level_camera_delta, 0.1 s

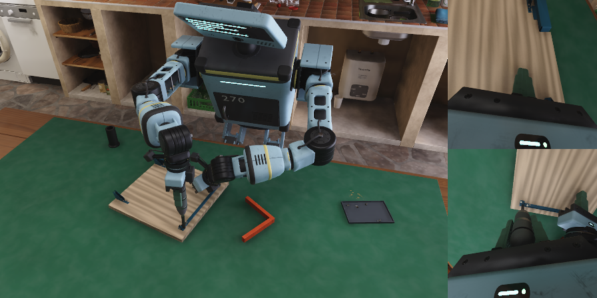R -139 736 737, -3 100 0, 10 0 100, 35. L -110 859 921, -47 74 48, 72 1 70, 0. Base. Camera 889, -1 60 80, 100 1 0

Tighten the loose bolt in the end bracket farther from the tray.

R500504500500500500490 L500504501500500499501
